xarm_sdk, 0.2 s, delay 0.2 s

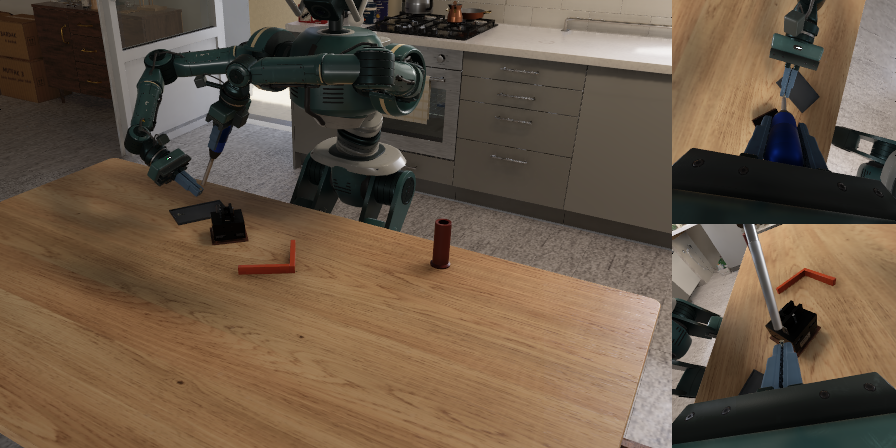R 429 -163 864, -16 82 -54, 99 14 -8, 2. L 428 -69 1019, 0 -47 -88, -98 -16 8, 35. Base. Camera 1499 1044 1551, -73 -52 -45, -58 82 0
right.set_servo_cartesian([429.2, -162.5, 864.4, -171.8, -56.6, 91.0])
right.set_gripper_position(14)
left.set_servo_cartesian([428.2, -68.8, 1018.5, 174.6, -27.6, -78.3])
left.set_gripper_position(267)
base.move(0.0, 0.0, 0.0)

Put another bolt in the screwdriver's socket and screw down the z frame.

right.set_servo_cartesian([429.1, -162.5, 864.5, -171.8, -56.6, 91.0])
right.set_gripper_position(0)
left.set_servo_cartesian([427.8, -76.3, 1009.8, 174.6, -27.6, -78.3])
left.set_gripper_position(0)
base.move(0.0, 0.1, 0.0)
